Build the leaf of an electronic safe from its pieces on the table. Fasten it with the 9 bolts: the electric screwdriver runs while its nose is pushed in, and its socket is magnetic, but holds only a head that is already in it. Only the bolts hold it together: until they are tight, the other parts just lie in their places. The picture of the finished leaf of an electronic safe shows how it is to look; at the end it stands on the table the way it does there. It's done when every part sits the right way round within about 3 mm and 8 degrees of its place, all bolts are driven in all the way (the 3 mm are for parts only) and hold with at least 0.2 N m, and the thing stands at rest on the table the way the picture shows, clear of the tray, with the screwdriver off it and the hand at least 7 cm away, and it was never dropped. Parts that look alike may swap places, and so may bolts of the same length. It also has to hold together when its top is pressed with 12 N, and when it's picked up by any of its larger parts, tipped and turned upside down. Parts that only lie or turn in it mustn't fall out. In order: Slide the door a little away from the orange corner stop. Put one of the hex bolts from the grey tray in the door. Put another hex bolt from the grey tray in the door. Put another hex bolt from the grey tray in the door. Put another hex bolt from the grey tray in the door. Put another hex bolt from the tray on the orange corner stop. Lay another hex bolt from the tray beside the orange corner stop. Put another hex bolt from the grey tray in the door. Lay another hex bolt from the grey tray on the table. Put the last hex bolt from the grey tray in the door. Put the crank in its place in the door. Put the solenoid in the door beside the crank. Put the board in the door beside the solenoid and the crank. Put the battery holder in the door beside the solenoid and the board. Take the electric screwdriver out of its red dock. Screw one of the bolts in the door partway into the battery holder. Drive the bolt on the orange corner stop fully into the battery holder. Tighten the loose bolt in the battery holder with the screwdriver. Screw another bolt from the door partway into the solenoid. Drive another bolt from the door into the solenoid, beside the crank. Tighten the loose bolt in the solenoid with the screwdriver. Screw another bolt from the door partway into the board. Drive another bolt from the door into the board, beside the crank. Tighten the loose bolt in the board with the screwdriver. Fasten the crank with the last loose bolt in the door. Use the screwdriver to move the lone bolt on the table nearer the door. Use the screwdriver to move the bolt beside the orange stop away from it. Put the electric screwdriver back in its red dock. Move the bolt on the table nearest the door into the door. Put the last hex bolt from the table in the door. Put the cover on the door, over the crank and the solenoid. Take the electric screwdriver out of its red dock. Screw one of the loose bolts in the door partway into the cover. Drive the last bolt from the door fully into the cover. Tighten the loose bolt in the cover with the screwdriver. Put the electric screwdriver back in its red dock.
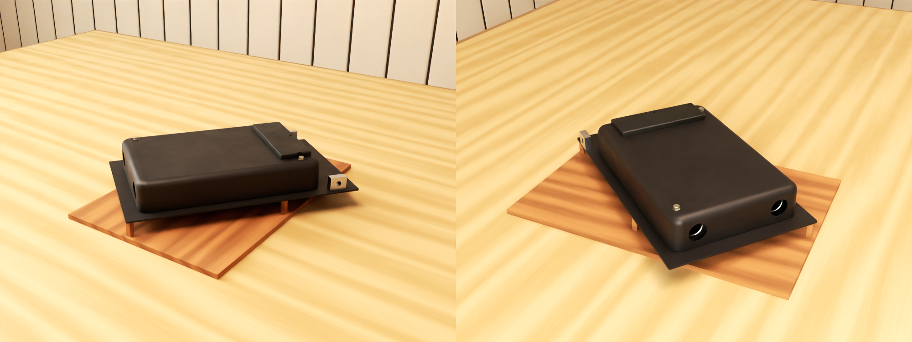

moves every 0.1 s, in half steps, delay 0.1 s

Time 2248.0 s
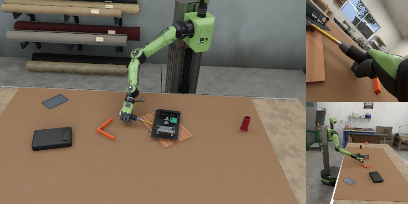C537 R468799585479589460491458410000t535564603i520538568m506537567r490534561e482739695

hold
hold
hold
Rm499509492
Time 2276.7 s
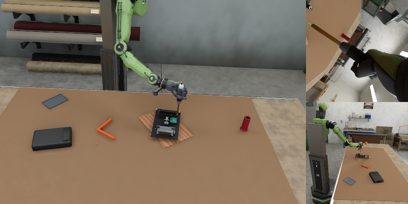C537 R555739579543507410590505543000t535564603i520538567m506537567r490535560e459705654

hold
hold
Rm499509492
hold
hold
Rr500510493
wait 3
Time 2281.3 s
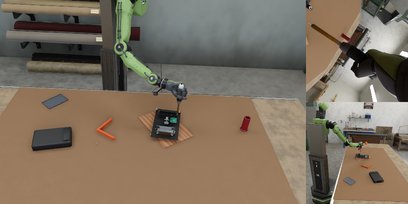C537 R555739579543507410590505543000t535564603i520538567m505537567r491535561e459705654

hold
hold
Rm500509492
hold
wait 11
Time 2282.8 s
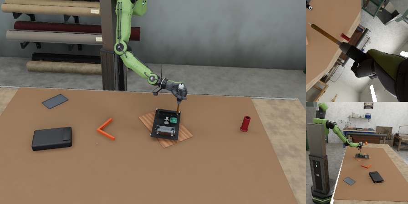C537 R555739579543507410590505543000t535564603i520538567m505537567r491535561e459705654

Rm501509492
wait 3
Rm500509492
hold
hold
Rm499509492r498510493
hold
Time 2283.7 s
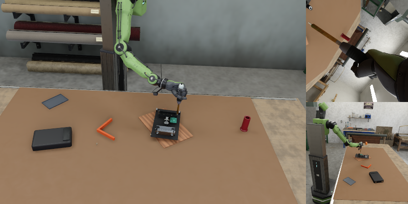C537 R555739579543507410590505543000t535564603i520538567m506537567r491535561e459705654

Ri500507490
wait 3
Rr500509493
hold
hold
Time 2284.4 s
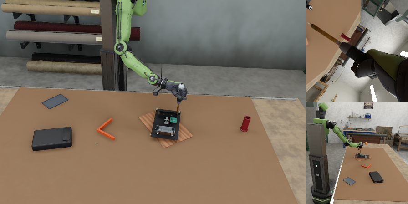C537 R555739579543507410590505543000t535564603i520538567m505537567r490535561e459705654

hold
hold
Ri501507490
Rm501509492
Rr499509492
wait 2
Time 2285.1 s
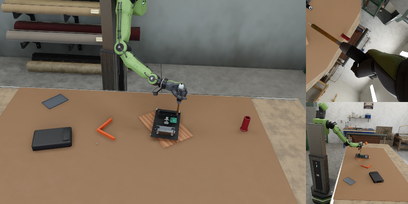C537 R555739579543507410590505543000t535564603i520538567m506537567r490535560e459705654

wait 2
Ri501507491
Rm499509492
hold
Rr499510493
hold
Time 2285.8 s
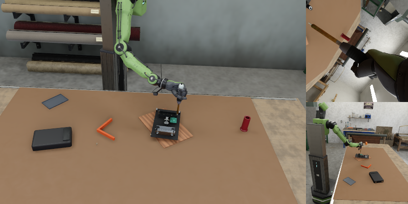C537 R555739579543507410590505543000t535564603i520538567m505537567r490535560e459705654

hold
hold
hold
hold
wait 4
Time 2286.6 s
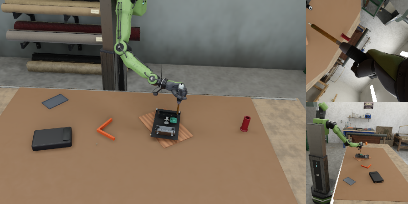C537 R555739579543507410590505543000t535564603i520538567m505537567r490535560e459705654

Rm500510492
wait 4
Rr500510493
hold
Rm501509492
hold
hold
hold
Rm500509492
Rr499509493
Rm499509492
Ri501507490
hold
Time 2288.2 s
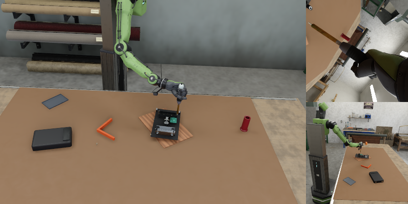C537 R555739579543507410590505543000t535564603i520538567m505537567r491535561e459705654

Rr499509493
hold
hold
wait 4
R497506503i500507490
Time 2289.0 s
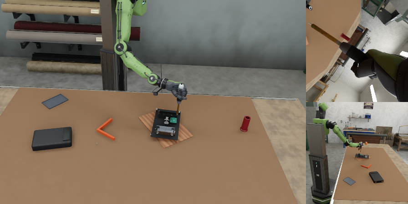C537 R555739579543507410590505543000t535564603i520538567m505537567r491535561e459705654

R494512504501498498500
R494516504r498509492
R497514503m500509491
R498512504
